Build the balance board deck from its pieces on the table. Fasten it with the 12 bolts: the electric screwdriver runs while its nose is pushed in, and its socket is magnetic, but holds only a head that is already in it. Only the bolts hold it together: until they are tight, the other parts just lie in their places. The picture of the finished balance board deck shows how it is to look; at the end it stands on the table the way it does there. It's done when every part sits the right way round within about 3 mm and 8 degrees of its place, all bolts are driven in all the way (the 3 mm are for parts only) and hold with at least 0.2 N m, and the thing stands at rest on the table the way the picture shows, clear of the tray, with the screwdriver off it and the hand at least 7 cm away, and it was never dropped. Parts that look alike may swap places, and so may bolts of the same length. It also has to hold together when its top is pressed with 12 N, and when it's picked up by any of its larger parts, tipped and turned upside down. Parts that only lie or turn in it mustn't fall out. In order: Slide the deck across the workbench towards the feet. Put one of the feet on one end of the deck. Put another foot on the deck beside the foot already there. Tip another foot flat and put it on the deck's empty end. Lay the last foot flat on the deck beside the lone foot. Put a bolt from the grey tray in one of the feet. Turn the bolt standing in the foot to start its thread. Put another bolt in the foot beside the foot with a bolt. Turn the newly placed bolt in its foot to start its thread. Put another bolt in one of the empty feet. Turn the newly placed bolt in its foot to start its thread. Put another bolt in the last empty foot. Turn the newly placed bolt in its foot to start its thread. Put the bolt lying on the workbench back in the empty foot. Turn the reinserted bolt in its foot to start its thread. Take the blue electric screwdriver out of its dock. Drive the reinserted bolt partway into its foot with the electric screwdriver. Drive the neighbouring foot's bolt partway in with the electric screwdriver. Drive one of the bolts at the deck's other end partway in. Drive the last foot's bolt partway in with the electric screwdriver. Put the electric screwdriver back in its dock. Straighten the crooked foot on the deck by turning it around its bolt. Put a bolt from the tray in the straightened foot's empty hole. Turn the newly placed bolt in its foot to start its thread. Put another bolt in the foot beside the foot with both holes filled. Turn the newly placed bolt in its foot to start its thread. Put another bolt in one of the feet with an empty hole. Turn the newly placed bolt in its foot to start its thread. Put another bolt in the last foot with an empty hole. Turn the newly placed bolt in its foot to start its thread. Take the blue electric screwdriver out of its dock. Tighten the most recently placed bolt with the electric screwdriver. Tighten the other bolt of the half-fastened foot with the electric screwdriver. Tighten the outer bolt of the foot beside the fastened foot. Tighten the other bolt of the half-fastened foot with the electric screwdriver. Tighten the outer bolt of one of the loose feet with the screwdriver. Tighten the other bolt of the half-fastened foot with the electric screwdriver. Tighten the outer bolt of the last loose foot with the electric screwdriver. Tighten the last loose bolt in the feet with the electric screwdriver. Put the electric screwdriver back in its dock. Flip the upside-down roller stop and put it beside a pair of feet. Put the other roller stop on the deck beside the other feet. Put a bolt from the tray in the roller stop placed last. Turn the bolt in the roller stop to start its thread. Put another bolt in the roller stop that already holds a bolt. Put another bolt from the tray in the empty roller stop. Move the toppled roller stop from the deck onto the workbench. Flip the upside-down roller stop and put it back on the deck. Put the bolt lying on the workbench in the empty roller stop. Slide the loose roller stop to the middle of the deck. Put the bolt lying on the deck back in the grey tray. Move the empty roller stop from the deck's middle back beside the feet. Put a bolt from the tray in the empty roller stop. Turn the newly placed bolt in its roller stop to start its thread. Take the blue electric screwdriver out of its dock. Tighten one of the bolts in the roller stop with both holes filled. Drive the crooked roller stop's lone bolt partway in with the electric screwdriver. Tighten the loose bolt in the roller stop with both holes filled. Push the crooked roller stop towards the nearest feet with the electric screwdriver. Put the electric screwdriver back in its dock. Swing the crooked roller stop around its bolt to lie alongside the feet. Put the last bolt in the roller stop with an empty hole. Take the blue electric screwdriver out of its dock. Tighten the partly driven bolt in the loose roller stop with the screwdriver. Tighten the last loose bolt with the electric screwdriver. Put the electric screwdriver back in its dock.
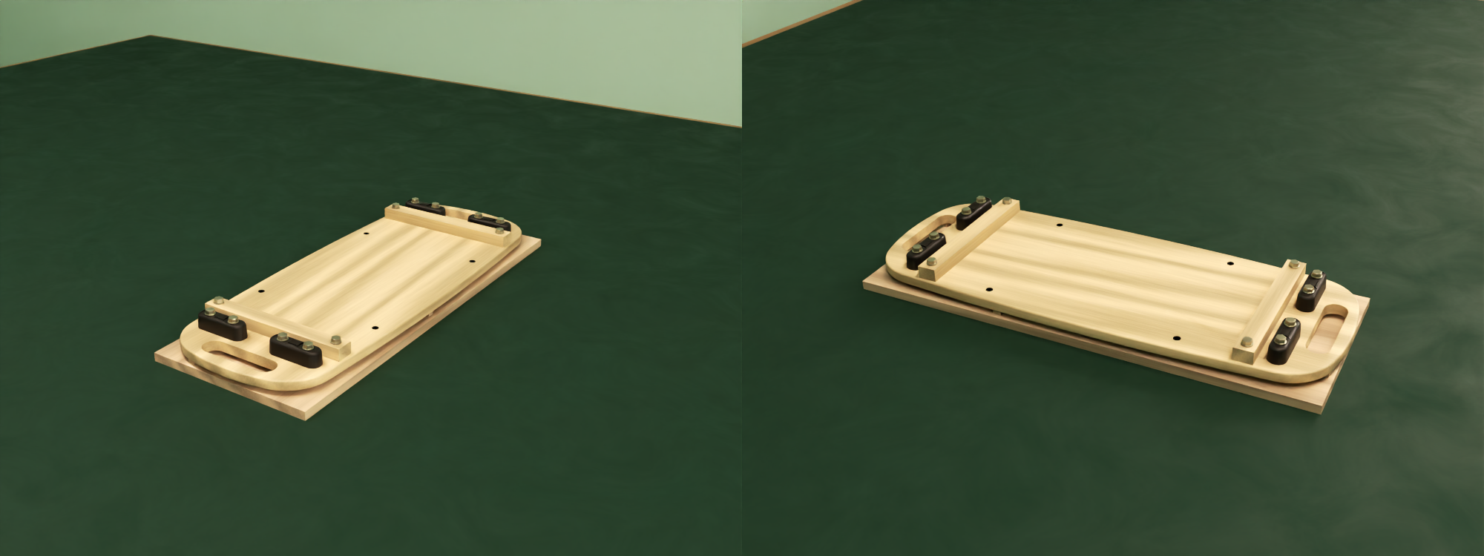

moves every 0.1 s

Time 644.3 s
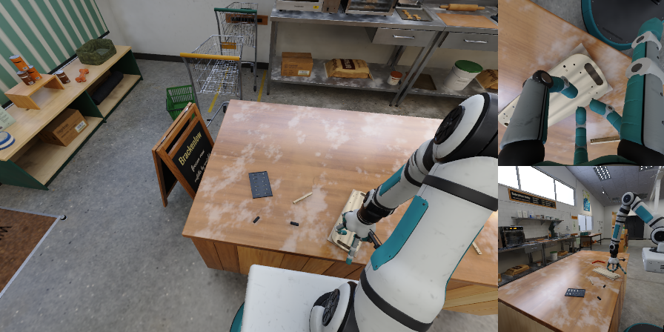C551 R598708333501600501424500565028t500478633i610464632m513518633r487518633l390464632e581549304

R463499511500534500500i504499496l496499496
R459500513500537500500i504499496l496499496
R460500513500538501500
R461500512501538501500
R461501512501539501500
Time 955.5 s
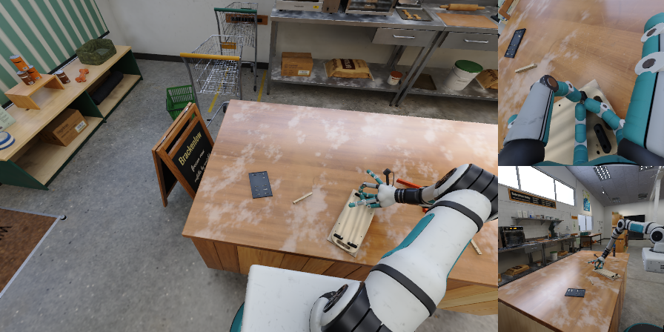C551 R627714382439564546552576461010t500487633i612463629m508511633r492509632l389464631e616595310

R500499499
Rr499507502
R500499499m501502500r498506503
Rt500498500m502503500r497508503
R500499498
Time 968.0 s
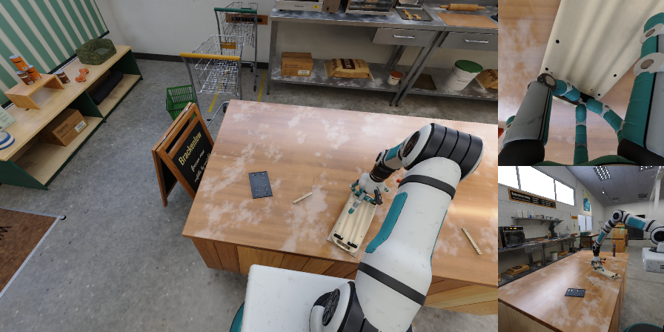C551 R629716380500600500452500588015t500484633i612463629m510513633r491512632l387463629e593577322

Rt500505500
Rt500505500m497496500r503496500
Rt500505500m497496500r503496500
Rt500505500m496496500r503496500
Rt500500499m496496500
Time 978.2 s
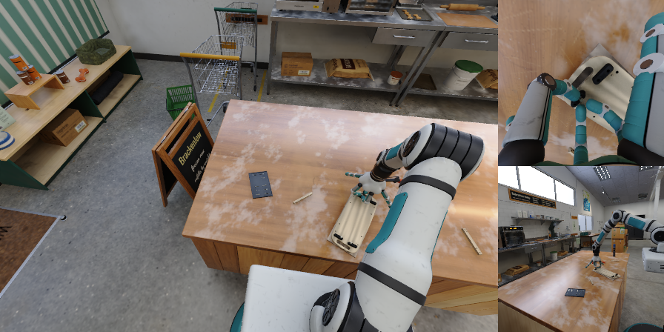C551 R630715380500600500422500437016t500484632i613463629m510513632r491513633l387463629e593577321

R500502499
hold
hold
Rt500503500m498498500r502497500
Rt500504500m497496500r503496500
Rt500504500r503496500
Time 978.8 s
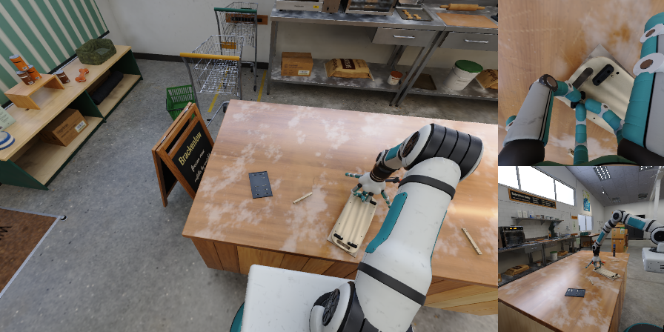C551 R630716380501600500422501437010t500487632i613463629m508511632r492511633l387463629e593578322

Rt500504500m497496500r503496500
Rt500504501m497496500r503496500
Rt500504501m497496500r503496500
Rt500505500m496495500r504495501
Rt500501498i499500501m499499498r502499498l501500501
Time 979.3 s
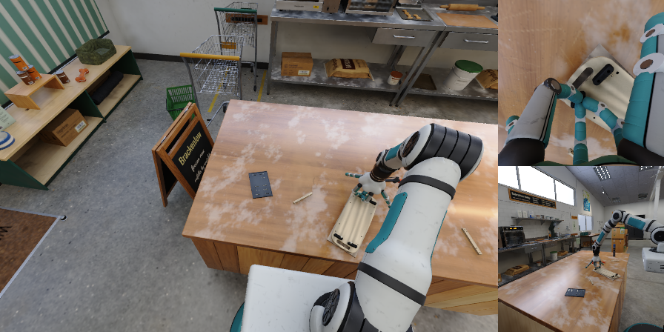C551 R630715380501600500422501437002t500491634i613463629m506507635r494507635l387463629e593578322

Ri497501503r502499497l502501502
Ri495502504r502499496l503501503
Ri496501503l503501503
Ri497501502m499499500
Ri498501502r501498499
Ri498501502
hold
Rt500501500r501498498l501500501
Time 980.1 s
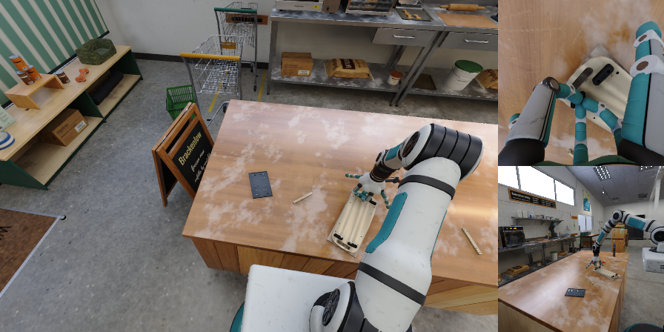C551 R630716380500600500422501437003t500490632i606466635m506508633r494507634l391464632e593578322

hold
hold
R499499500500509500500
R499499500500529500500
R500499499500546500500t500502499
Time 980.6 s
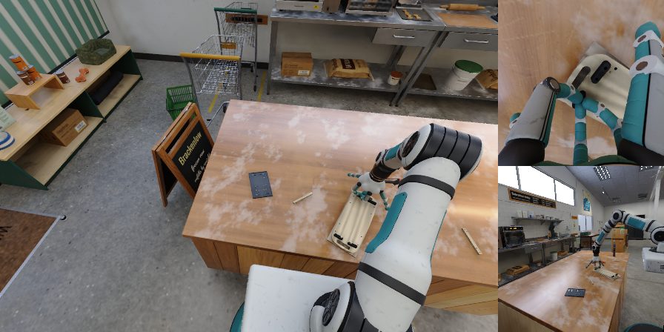C551 R630716380501600500416501446003t500490633i606466635m506508633r494507633l391464633e593578322

R500500499500552500500
R500500499500553500500
R499500499500554500500t500501499r502499498
R499500499500554500500
R499500499500553500500
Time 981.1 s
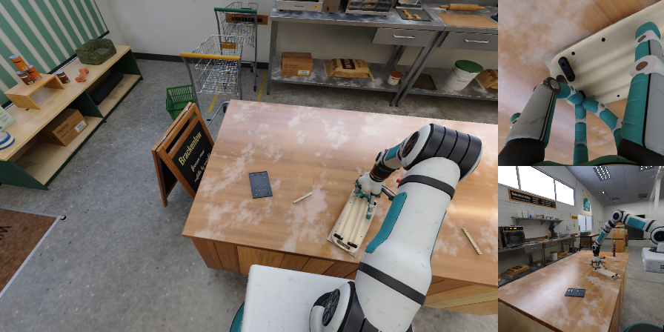C551 R630716380500600500413500549003t500491632i606466635m506508633r494507633l391464633e593578322

R500500499500553500500m499499499
R500499499500554500500
R499499499500554500500
R499499499500553500500
R499499499500553500500
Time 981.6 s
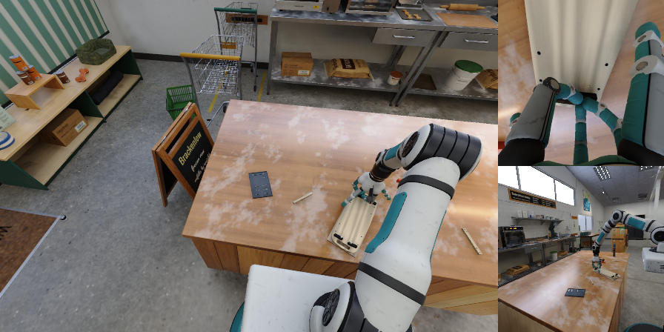C551 R630716380500600500485500599002t500491632i606466635m506507633r494508633l391464633e593578322

R500499500500554500500
R500499500500554500500
R500499499501553500500
R500499499501553500500
R500499499500553500500
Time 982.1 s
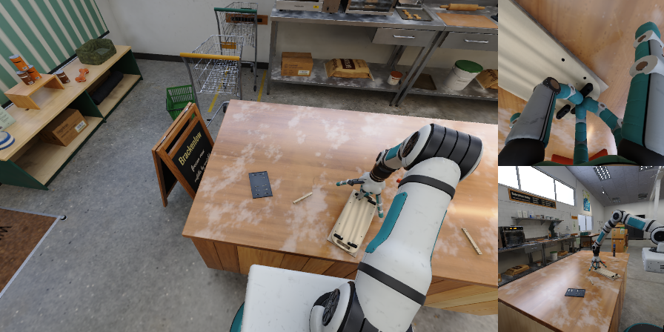C551 R630716380500600500581500558002t500491632i606466635m506507633r494508633l391464633e593578322

R500499500500554500500
R500499500500554500500
R500499499500553500500r501498498
R500499499500553500500
R500499499500553500500
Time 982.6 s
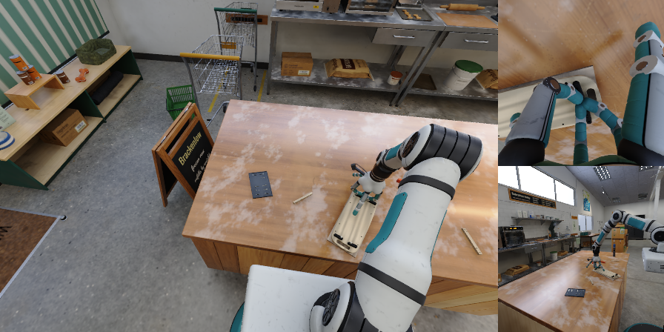C551 R630716380500600500593500463002t500491632i606466635m506507632r494507633l391464633e593578322

R500499499500554500500
R500499499500554500500
R500499500500553499500t500500501
R500500500500553499500
R500500500500552500500
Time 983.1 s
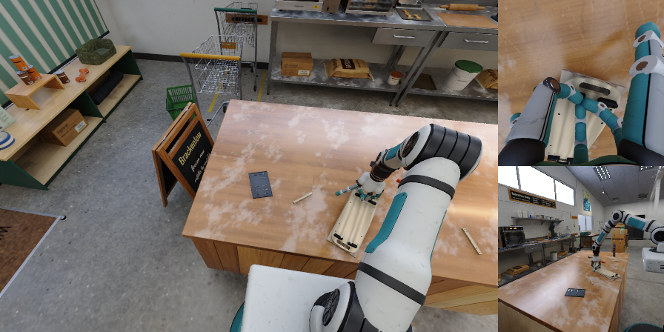C551 R630716381500600500519500402003t500491633i606466635m505507632r494508633l391464633e593578322

R500499499500545500500r501498499
R500498499500526500500r500499500
R500498500500502500500t500500499m500501500r499500500
R500497500500477500500t500499499m501501500r499501500
R500496499501459500500t500498499m501502500
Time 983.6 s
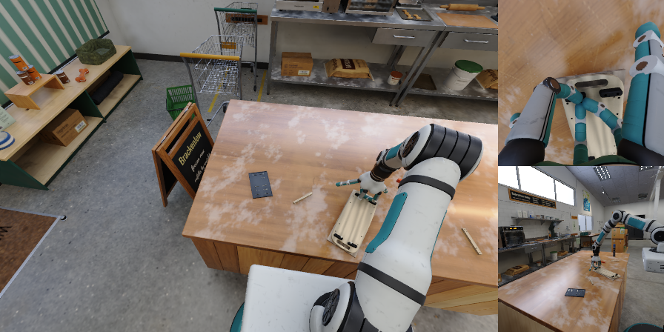C551 R630715381500600500492500400004t500490632i606466635m506508632r493508633l391464633e593578322

R499495499501451500500t500498500r499501500
R500493499500450500500t500496500i502499499m503504500r498503500l499500499
R500492499500450500500t500493500i504499497m504506500r496506499l497499498
R500492499500449500500t500498500i505498496m501502500r499502499l497499497
R499493499500449500500t500498501i504499496m502502501r499503500l496499496
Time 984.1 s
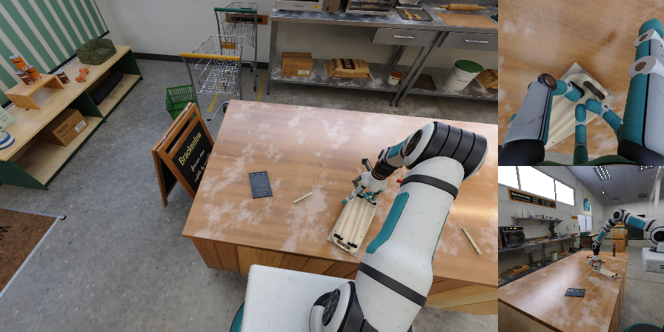C551 R630712380500600500568501427014t500485632i609465633m509512632r491512632l391464633e592575321

R498493500500449500500i503499497m501501500
R498495501500449500500t500499500m501501500
R498497502500449500500i504498496
R498497503500450500500
R497497503500450500500
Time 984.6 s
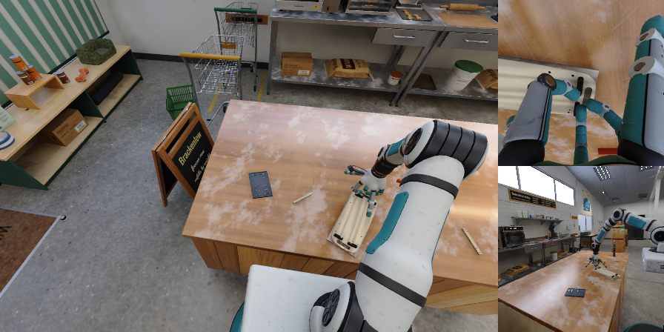C551 R629710381500600500597500523017t500484632i612464630m510513632r491514633l388463629e591574321

R497497502500449500500i501500499
R497497502500449500500
R498497501500450500500
R498498501500450500500i502500498
R498498501500449500500
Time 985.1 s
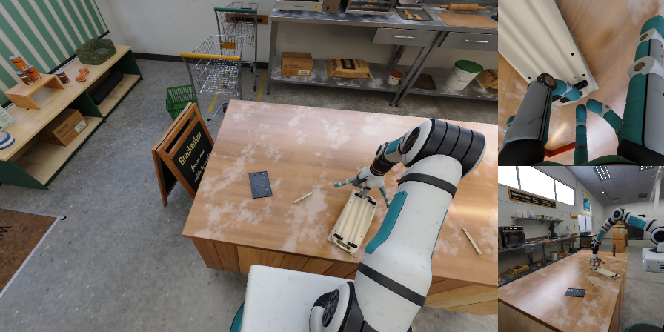C551 R628709383500600500538500593017t500484632i611464631m510513632r491514633l387463629e590574321

R497498502500449500500
R497497502500449500500i503499497
R498497502500449500500
R498497502500450500500
R497498502500450500500i502499498
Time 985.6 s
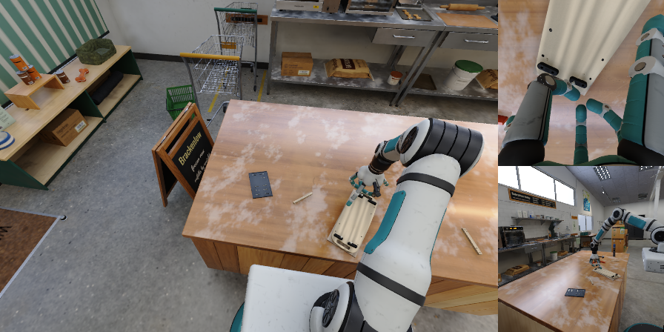C551 R627708384500600500446500584017t500484632i612464630m510513632r491514633l387463629e590574321

R497498502500449500500
R497498502500451500500
R498498501500456500500i500500499
R499498501500463500500
R499498501500474500500
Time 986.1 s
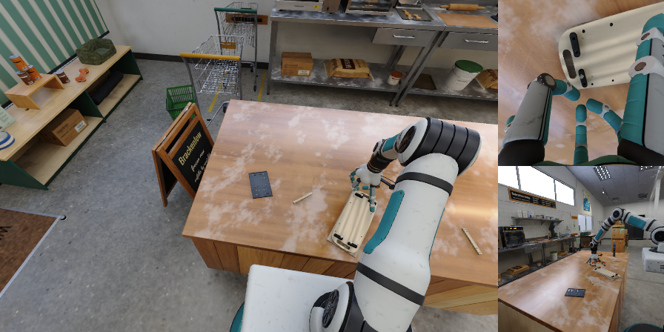C551 R626708386500600500401500515017t500484632i611464631m510513632r491514633l387463629e589574322

R499498500500485500500i503499497
R499499499500494500500i504499496
hold
Ri504499496
hold
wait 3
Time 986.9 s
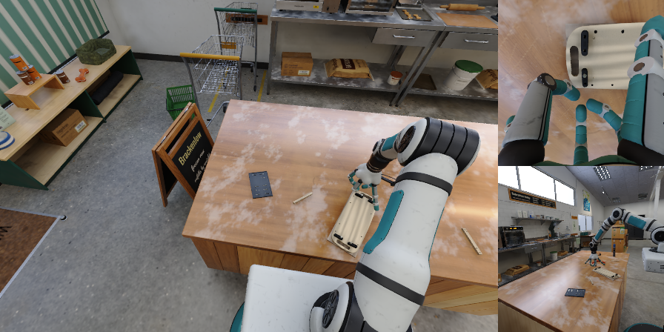C551 R625708386500600500400500502017t500484632i611464631m510513632r491514633l387463629e589574322

hold
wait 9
R501499499501497500500r500499500
R504502495501483500500
R508506490500467500500
R510509487500458500500
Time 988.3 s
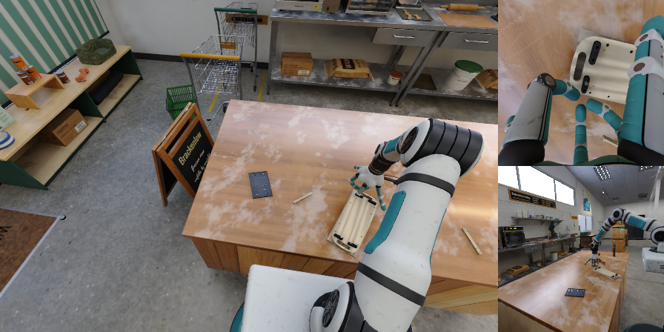C551 R627709384500600500403500477016t500484632i611464631m510513632r490513633l387463629e590574321

R509509487500458500500
R506509491500471500500
R502508495500487500500
R500505498500496500500
hold
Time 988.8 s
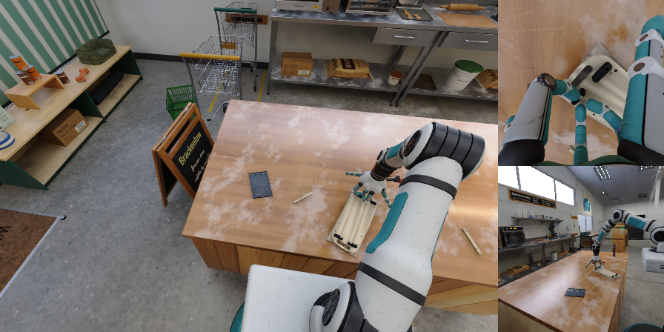C551 R630714380500600500422500437016t500484632i611464631m510513632r491513633l387463629e592576321

R500499499
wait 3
R500501499
R500502499
R500503500
R500503500
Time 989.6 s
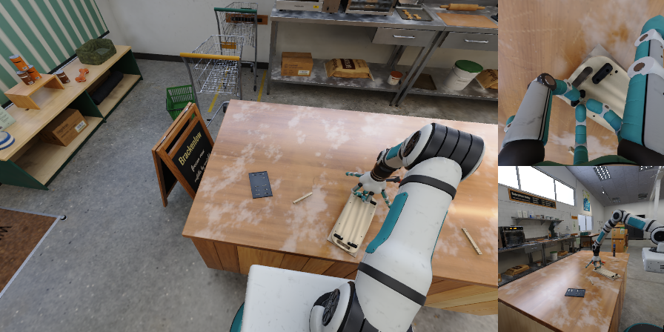C551 R630715380500600500422500438016t500484632i611464631m510513632r491513633l387463629e593577322

R499502499
hold
hold
Rt500501500i501499498m499499500r501499500
Rt500504500m497497500r503496500
Rt500505500m497496500
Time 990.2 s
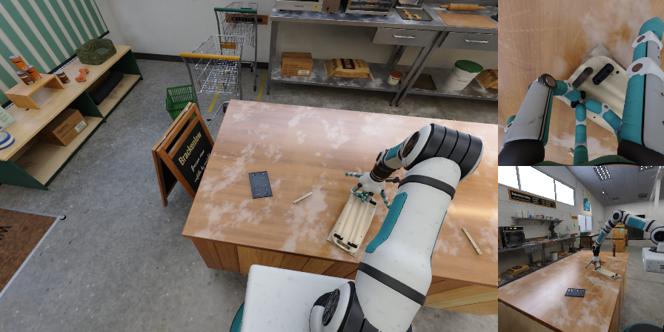C551 R630716380500600500422500438012t500486632i609465632m508512633r492511633l387463629e593578322

Rt500505500m497496500r503496500
Rt500505500m497496500r503496500
Rt500505500m497496500r503496500
Rt500505500m496496500r504495501
Rt500500499m499499499r502499499
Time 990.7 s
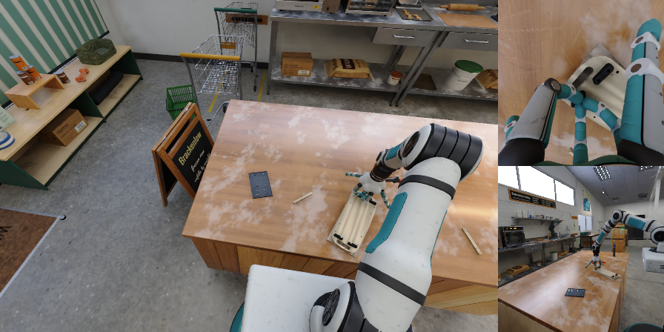C551 R630715380500600500422500438002t500492633i608465633m506508635r494507635l387463629e593578322

R500500499t500501498i503499497m498498497r502499497l502501502
Ri502499498l504501504
Ri501500499
Rm500499499l505502504
Ri501500499l501501501
hold
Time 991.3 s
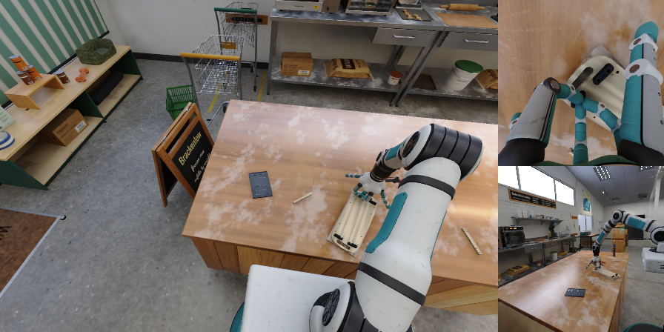C551 R630715380500600500422500438002t500491632i606466635m506508632r494507633l392465633e593578322

Rl502500501
Rm500499500l502500502
hold
R500499499500515499500l501501501
R499499500500536499500l499500499
R499500500500548500500
R500500500500552500500l500500499
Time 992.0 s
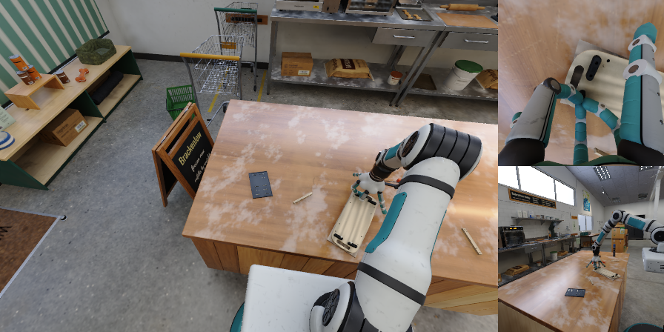C551 R630716381501600500403501477002t500491632i606466636m506508632r494507633l393465634e593578322

R501499499500553500500l502500501
R500499499500554500500
R500500499500554500500
R500500499500553500500
R500500499500553500500
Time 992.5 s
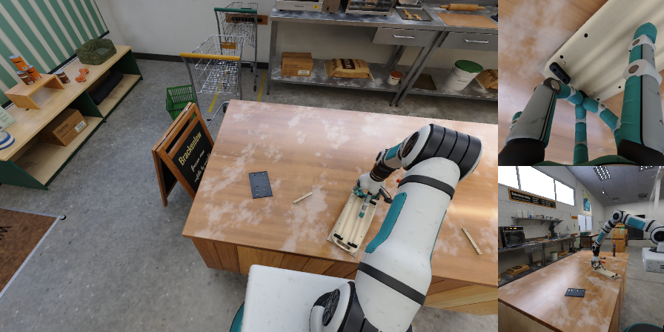C551 R630716380500600500428500570002t500491632i606466636m506508632r495507633l395465635e593578322

R500500498500554500500m499500500
R500500498500554500500
R500500499500553500500
R500500499500553500500
R499500499500554500500r501498498
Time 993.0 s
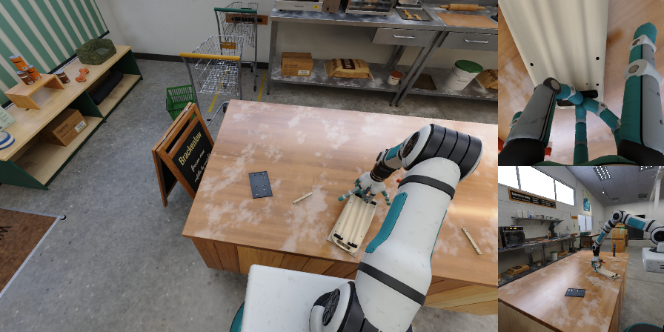C551 R630716380500600500510500599002t500491632i606466636m506508632r495507633l395465635e593578322

R499500499500554500500
R499500499500553500500
R500500499500553500500
R500499499500554500500
R499499499500554500500
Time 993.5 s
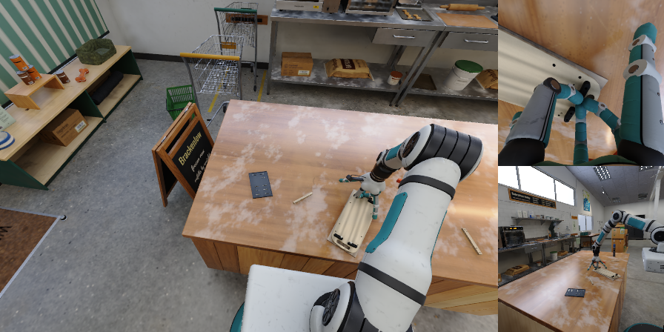C551 R630716380499600500589501545002t500492632i606466636m506507632r494507633l395465635e593578322

R499500499500553500500
R499500499500553500500
R500500499500553500500
R500500500500553499500
R499500500500552499500
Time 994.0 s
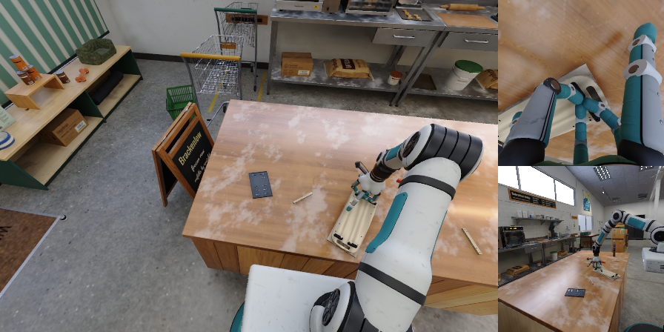C551 R630716380500600500580500440002t500492632i606466636m506507632r494507633l395465635e593578322

R499500500500551500500
R500500500500551500500
R500500500500551500500
R500500500501551500500
R500499500501543500500t500501500i502499498r501499499
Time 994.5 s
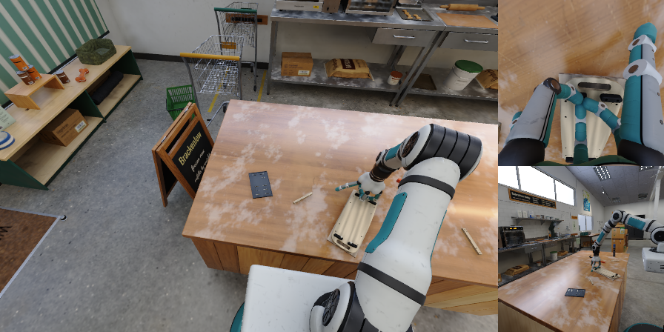C551 R630716381500600501497501400002t500492632i606466636m506507632r494507632l395465635e593578322

R500499499500523500500t500501500i501500500r500499500
R500498499500500500500t500499500m500501500r500501500
R500497499500477500500m501501500r499501500
R500495499500462500500t500498500i500499500m501501500
R499493500500454500500t500498500i498500502m501501500r499501500
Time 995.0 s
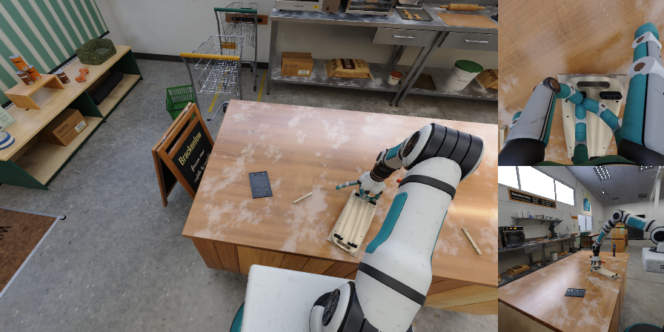C551 R630715380500600500508500400004t500491632i606466635m506508632r494508633l395465635e593577321

R499490499500452500500t500495500i503499498m503504500r497504500l497499498
R500489499500452500500t500492500i505499496m505507500r496507500l495499496
R502489497501451500500t500498500i506498494m501502500r499502500l494498495
R503490495501451500500t500498500i505498495m501502500r499502500
R505490493500453500500l497499497
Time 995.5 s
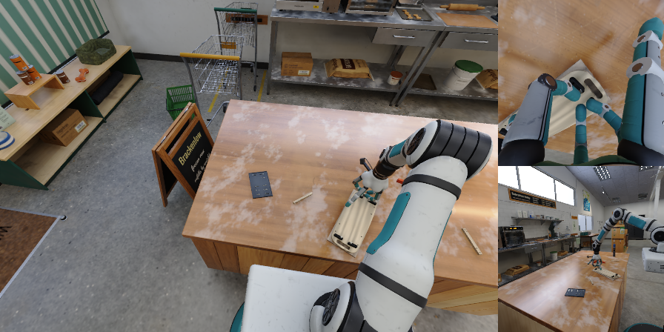C551 R630710380500600501584501445014t500485632i609465633m509513632r491512633l389464631e592573320

R505493491499458500500m500501500r499501500
R505495492500466500500t500499500
R503496495500477500500l499500499
R502497497500487500500
R500498498500494500500
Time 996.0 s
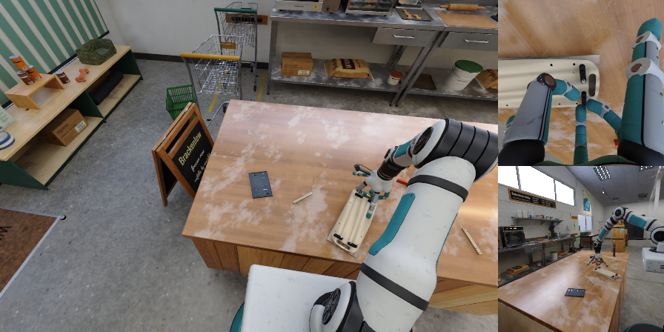C551 R632707377500600500600500497017t500484632i609464633m509513632r490513633l388463629e593571318

R500499499
hold
hold
hold
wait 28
R487499500500499500500
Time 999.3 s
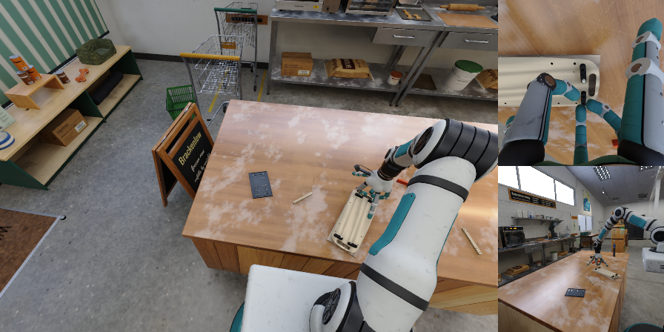C551 R632707377500600500600500498017t500484632i609464633m509513632r490513633l388463629e593571318

R466499502500498500500
R449498504500497500500
R444498505500496500500
R444499505500496500500
R445501505500496500500
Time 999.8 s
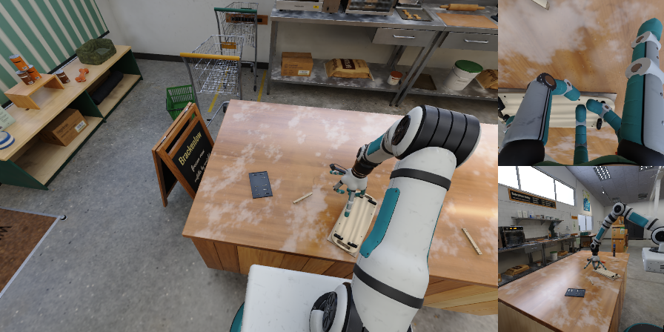C551 R608707379500600500600500504017t500484632i609464633m509513632r490513633l388463629e581566320

R445501505500496501500
R445500506501496501500
R445500505500496500500
R445500503500496500500
R446499503500496501500
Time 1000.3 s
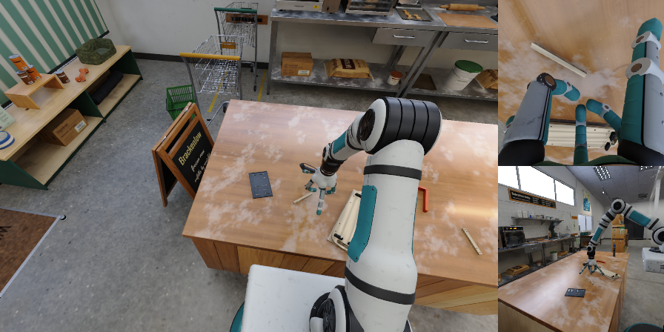C551 R578708382501600500599499512017t500484632i609464633m509513632r490513633l388463629e565563323

R447499503500496501500
R447499503500496501500
R448499504500496501500
R448499504500496501500
R448500503500496501500
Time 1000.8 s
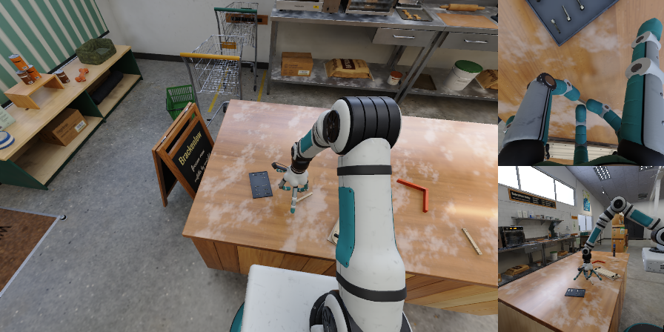C551 R549708384500600500598500519017t500484632i609464633m509513632r490513633l388463629e550562325

R448500503501496500500
R448499504501496500500
R449501504500496501500
R453505503500497501500
R460508503
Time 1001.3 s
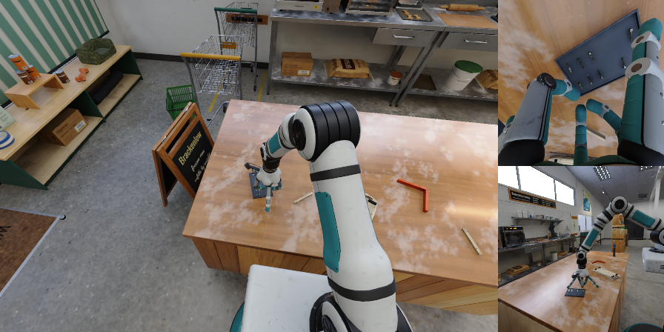C551 R519710387500600500597500526017t500484632i609464633m509513632r490513633l388463629e535566325

R469510502
R478510501
R486507501
R493503501
hold
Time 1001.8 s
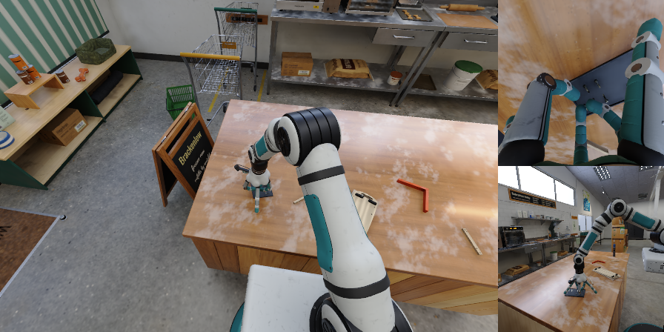C551 R510714388500600500597500526017t500484632i609464633m509513632r490513633l388463629e529571327

R500499499
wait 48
R501501499500501501500
R500508503499505503500
R500514506499509504500
R500514505499508503500
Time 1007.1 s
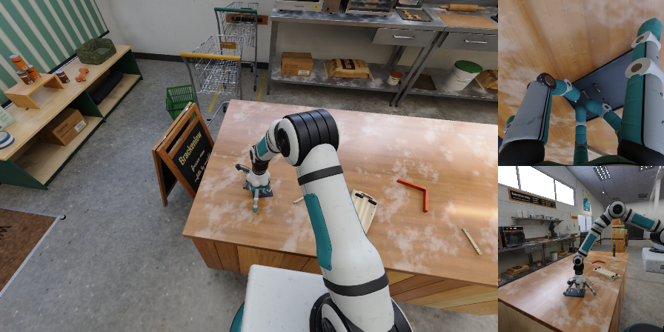C551 R509718389496600499598504519017t500484632i609464633m509513632r490513633l388463629e529574329

R501511502500505502500
R501508500
R501506499
R500503499
hold
